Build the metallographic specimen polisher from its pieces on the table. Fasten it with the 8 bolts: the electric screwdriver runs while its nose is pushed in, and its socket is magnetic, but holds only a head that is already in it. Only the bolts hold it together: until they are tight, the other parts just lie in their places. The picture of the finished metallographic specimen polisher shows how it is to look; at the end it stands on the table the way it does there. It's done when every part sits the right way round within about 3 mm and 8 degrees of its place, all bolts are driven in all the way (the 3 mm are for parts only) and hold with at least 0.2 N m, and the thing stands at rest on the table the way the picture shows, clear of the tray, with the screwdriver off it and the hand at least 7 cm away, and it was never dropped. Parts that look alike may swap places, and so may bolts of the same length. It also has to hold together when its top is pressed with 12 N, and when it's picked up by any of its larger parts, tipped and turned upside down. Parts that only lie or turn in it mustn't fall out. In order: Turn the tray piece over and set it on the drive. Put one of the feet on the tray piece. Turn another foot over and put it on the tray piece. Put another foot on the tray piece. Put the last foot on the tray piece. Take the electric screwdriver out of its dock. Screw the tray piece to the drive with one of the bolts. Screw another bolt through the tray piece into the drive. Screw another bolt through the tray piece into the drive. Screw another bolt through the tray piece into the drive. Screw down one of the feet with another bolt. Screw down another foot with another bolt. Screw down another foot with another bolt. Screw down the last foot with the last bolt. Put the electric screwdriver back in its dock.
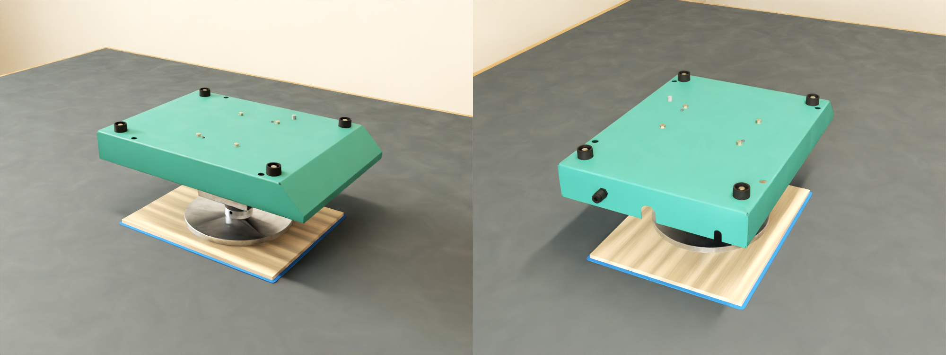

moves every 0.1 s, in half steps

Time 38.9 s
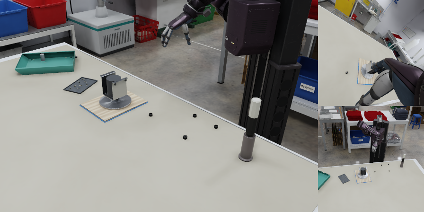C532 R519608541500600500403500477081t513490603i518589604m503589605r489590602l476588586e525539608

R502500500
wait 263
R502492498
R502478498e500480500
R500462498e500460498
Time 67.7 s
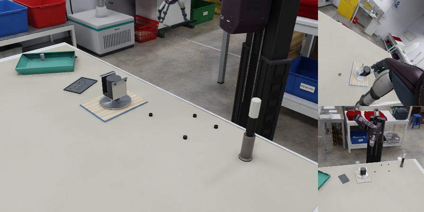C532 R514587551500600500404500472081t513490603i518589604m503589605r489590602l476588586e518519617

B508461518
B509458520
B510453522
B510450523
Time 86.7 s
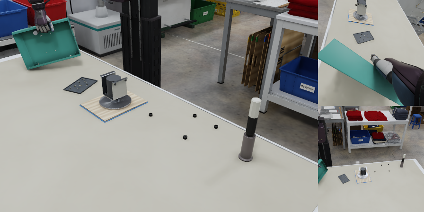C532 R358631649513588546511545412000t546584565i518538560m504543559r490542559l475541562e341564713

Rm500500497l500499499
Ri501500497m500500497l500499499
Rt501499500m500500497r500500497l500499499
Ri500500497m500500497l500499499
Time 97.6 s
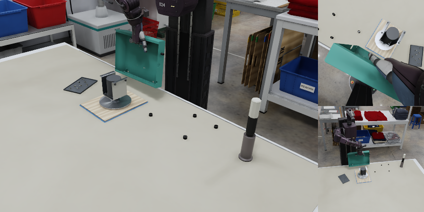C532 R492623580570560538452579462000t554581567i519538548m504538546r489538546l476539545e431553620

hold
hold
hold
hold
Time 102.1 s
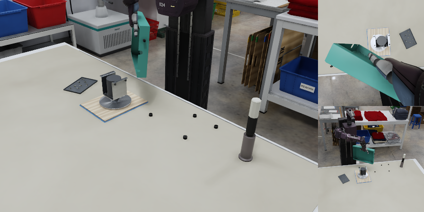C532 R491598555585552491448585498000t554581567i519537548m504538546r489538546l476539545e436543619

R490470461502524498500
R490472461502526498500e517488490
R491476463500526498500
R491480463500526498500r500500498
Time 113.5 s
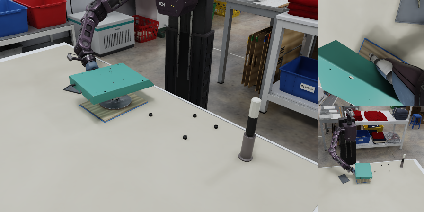C532 R437655546553500415507600504000t552582566i519535548m504537547r489537545l476539545e423605644

hold
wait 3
R502502502
hold
hold
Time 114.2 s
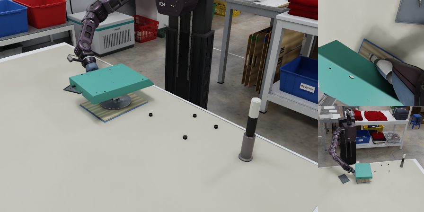C532 R437656546553500415507600504000t552582566i519535548m504537547r489537545l476539545e423605643

hold
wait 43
R504504504500496500500
R509504505502490498500
R511504507502486496500
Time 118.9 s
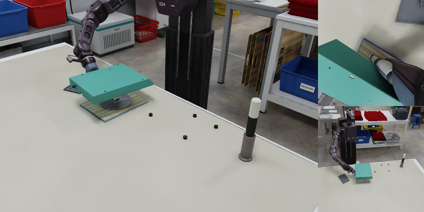C532 R437656546555500417508600505000t552582566i519535548m504537547r489537545l476539545e423605643

R513504509500486496500
R513502509500486498500
R513502507500488500500
Rm500502497
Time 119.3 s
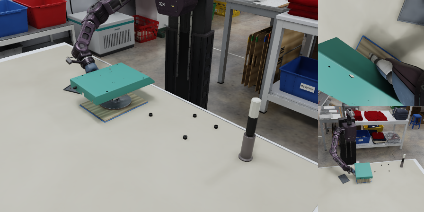C532 R438656547561499421510599507000t553582566i519535548m504537547r490537546l476539545e425606641

R506500501498494502500
hold
R504500502498502500500
R502502504500506500500
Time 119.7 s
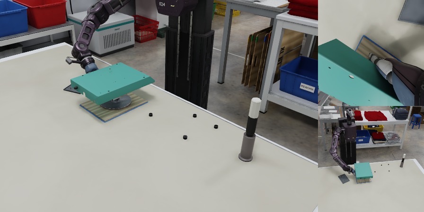C532 R438656547561499421510599506000t553582566i519535548m504537547r490537545l476539545e425606641

R503502506500506502500
R503500506498504502500
R505500508
R507502505
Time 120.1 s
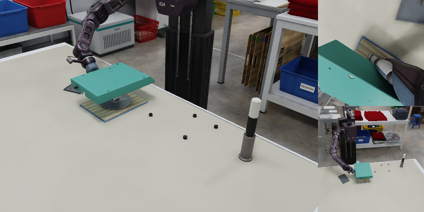C532 R438656547558499419510599506000t553582566i519535548m504537547r490537545l476539545e424606643

R506502503500496500500
R504502502500494500500
R504500502
hold
hold
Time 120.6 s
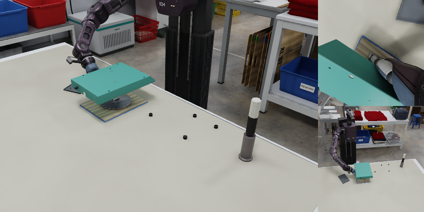C532 R439656547560499420511599507000t553582566i519535548m504537547r489537545l476539545e424606642

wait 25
R504500502498498502500
R504500504498494502500
R506500503498492502500
R506500503498492502500
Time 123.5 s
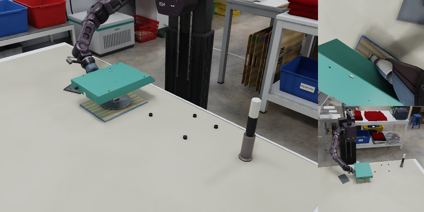C532 R439657547562499421510599507000t553582566i519535548m504537547r489537545l476539545e425606642

R506500503498492500500
R504500502
R502500502
R500500502498502502500
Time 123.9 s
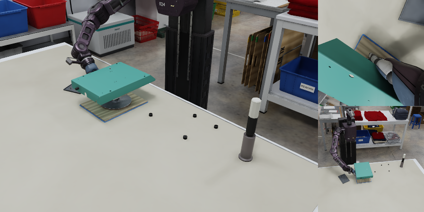C532 R439657547564499423510599507000t553582566i519535548m504537547r489537546l476539545e425607640

R500498504498506502500
R500500504498506502500
R501500506498506500500
hold
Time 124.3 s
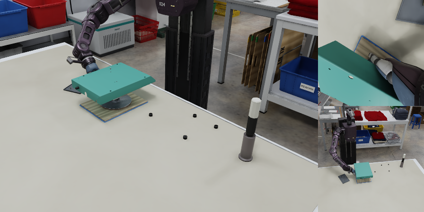C532 R439657548560499420510599507000t553581566i519536549m504538547r490537545l476539545e424607643

R502498500500498500500t499500500
Rt498501500
Rt497501500
Rt497501500
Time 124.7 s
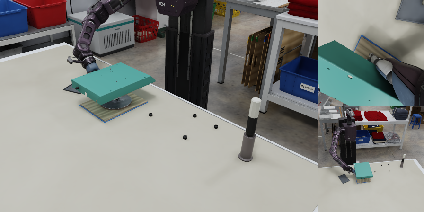C532 R439657548560500420510599507000t551582566i519537548m504538546r489537545l476539545e424607642

Rt499500500
Rt503498501
Rt504498501
Rt502499501
Rt498501500
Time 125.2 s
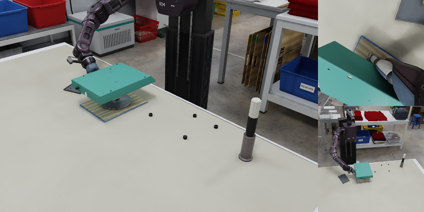C532 R439657548560500420510599507000t553581567i519537549m504538547r489537545l476539545e424607643

Rt498501500
hold
Rt499500500
Rt500499500
Rt503498500
hold
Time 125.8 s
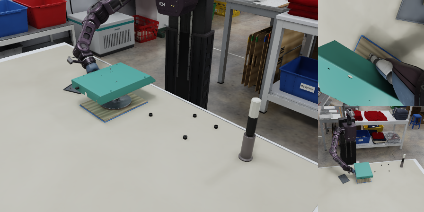C532 R439657548560499420510599507000t551582566i519537548m504538546r489537545l476539545e424607642

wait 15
R498498502
R498500502i500500503m500500504r500500504l500500502
R500502500i500502508m500501510r500501510l500500506
R498508502i500510524m500510529r500507525l500502516
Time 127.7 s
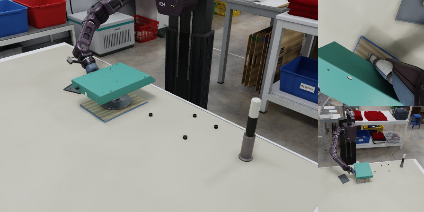C532 R439657548560499420510599507000t554580566i519537551m504537550r489537549l476538548e425607642

R499514506i500508515m500506519r500503515l500501509
R493522511i500516520m500518524r501511519l499506513
R484518518i500507507m500507507r501505506l499503505
R475512530i500506508m500507509r500508510l499504507
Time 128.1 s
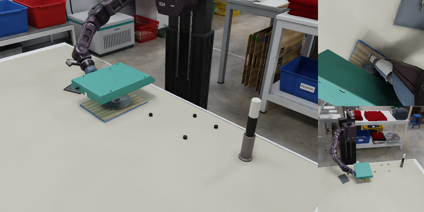C532 R436661550560499420510599507000t554580566i519549575m504550579r490545572l475542563e425609643

R463504539i500505506m500506506r500507507l499504505
R465500539i500504505r500506507l500504505
R475500530l500503503
R487498515
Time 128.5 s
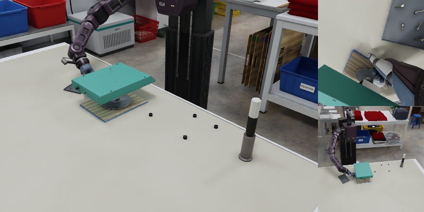C532 R429662558560499420510599507000t554580566i519554580m504556584r490551580l475546569e423609649

hold
R502500500
R502500500
hold
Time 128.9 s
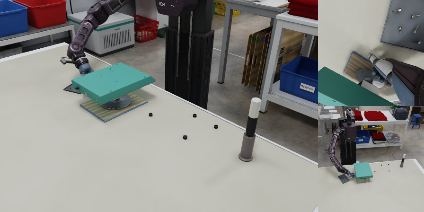C532 R428662558560499420510599507000t554580566i519554580m504556585r490552580l475547569e423609649

hold
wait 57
R498492504
R489482513
R482470520
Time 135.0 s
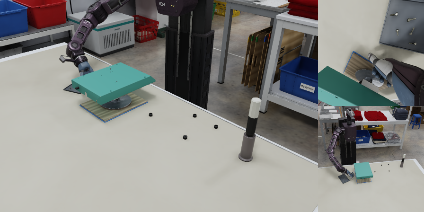C532 R427659560560499420510599507000t554580566i519554580m504556585r490552580l475547569e422608651

R480458524
R484444520
R493430511e472456527
R498422504
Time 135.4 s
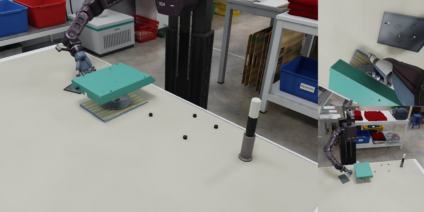C532 R423649563560499420510599507000t554580566i519554580m504556585r490552580l475547569e416601657

R502418500
R502418500
R502424502
R502438502
